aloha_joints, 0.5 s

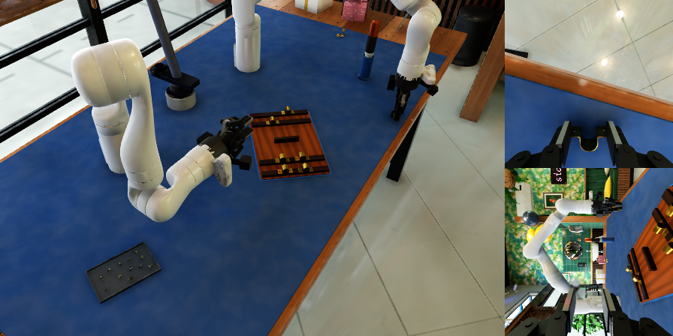R joints -30 59 -3 121 -65 88 89, 400 -192 949, 8 100 0, 0 0 -100, 32. L joints 0 55 0 72 0 53 163, 656 329 788, -1 0 -100, 29 -96 0, 41. Camera 875 -877 1617, -40 60 -70, 83 55 0
[-0.005, 0.965, -0.006, 1.248, 0.003, 0.933, 2.847, 0.48, -0.531, 1.030, -0.048, 2.119, -1.142, 1.533, 1.556, 0.37]

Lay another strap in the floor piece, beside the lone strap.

[0.008, 0.931, 0.016, 1.240, -0.019, 0.975, 2.859, 0.41, -0.531, 1.030, -0.048, 2.119, -1.142, 1.533, 1.556, 0.37]
